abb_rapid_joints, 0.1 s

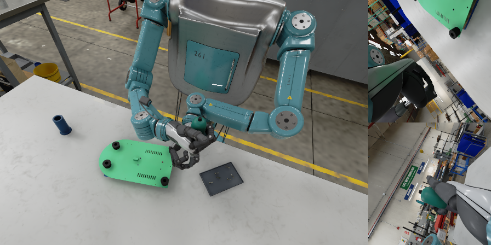R joints 46 3 -38 78 126 -45 25, 482 121 1140, -51 73 45, 80 60 -5, 0, tips 65 96 78, 21 38 85, 4 32 68. L joints 65 15 -99 106 -22 -101 12, 518 78 946, 69 70 -18, -70 71 6, 0, tips 18 -38 106, 19 -51 108, 7 -44 70. Torso joints 312. Base. Camera 790 129 1490, -61 -19 -77, -38 92 7
T_ROB_R: MoveAbsJ [45.7,2.8,-37.8,77.7,125.8,-45.4,24.7], vmax, fine, tool0;
T_ROB_R: g_MoveTo 0.0;
T_ROB_R: Set_thumb [65.4,96.0,77.9];
T_ROB_R: Set_index [20.9,38.1,85.1];
T_ROB_R: Set_middle [4.4,32.0,68.4];
T_ROB_L: MoveAbsJ [65.1,15.5,-98.6,106.5,-22.5,-101.4,12.4], vmax, fine, tool0;
T_ROB_L: g_MoveTo 0.0;
T_ROB_L: Set_thumb [17.9,-38.4,106.4];
T_ROB_L: Set_index [19.1,-51.1,108.0];
T_ROB_L: Set_middle [6.7,-43.5,70.0];
Set_torso [311.9];
Set_base [0.0,0.0,0.0];

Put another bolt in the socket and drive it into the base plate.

T_ROB_R: MoveAbsJ [45.7,2.9,-38.0,77.9,125.7,-45.2,24.9], vmax, fine, tool0;
T_ROB_R: Set_thumb [64.5,96.0,80.3];
T_ROB_R: Set_index [21.7,37.8,73.9];
T_ROB_R: Set_middle [5.3,36.1,59.2];
T_ROB_L: MoveAbsJ [65.1,15.7,-98.6,106.9,-22.5,-101.5,12.3], vmax, fine, tool0;
T_ROB_L: Set_thumb [17.9,-40.4,105.4];
T_ROB_L: Set_index [19.1,-49.8,107.2];
T_ROB_L: Set_middle [6.6,-43.5,69.8];
